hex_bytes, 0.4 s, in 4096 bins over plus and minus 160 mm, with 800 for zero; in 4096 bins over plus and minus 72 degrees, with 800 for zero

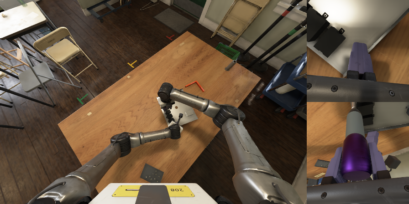R 94 676 221, 15 96 -24, 93 -5 37, 36. L 184 828 129, 29 87 41, 81 0 -58, 0. Base. Head 0 69. Camera 883, 0 93 36, 100 0 0

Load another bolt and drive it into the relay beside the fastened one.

800800800800800800B6390185191E800800800FF1800800800800800
